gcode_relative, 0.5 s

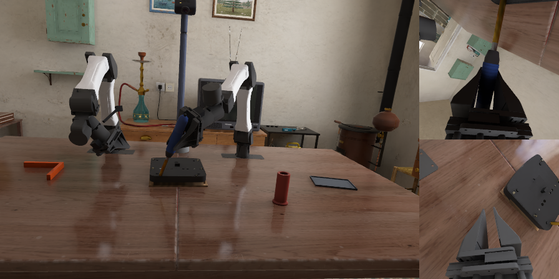R 270 -202 85, -32 58 -75, 52 77 37, 18. L 478 -22 152, 56 -75 -35, 63 66 -41, 30. Camera 1360 -9 386, -97 11 -23, 10 99 7

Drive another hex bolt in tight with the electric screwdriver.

T2 G91 G1 X1.2 Y1.3 Z-0.6 A-0.6 B0.7 C0.2 S20.0
